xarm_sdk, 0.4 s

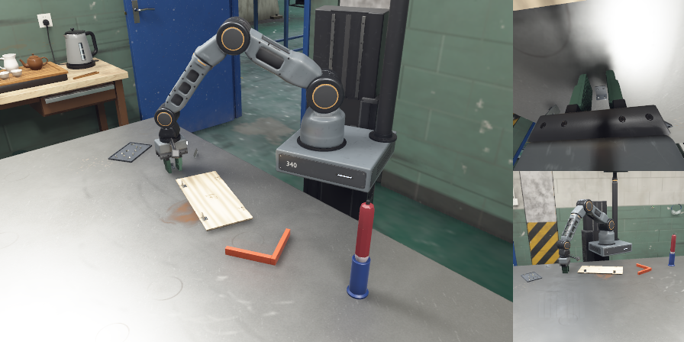R 261 -454 772, 0 0 -100, 85 -53 0, 26. Base. Camera 1324 463 1477, -77 -43 -47, -48 88 -2
arm.set_servo_cartesian([261.0, -453.5, 772.1, -179.7, 0.0, 57.9])
arm.set_gripper_position(235)
base.move(0.0, 0.0, 0.0)

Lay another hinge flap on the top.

arm.set_servo_cartesian([261.9, -453.9, 772.0, -179.7, 0.0, 57.9])
arm.set_gripper_position(219)
base.move(-0.1, 0.0, 0.0)
